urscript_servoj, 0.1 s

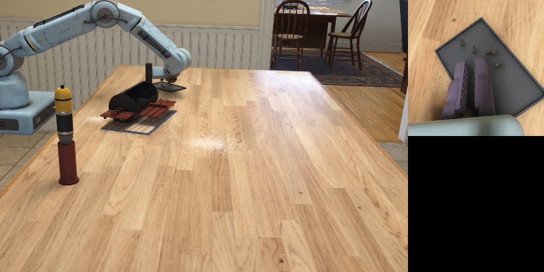R joints -4 59 15 73 22 83 30, 612 281 43, -35 76 -54, 91 42 0, 10. Torso joints 404. Base. Camera 844 -1648 488, -3 94 -34, 100 4 3
servoj([-0.0763, 1.0374, 0.2581, 1.2780, 0.3860, 1.4564, 0.5192])
rq_move(219)
set_torso([0.404])
set_base([0.000, 0.000, 0.0000])

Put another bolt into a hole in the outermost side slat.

servoj([-0.0829, 1.0422, 0.2582, 1.2784, 0.3932, 1.4465, 0.5215])
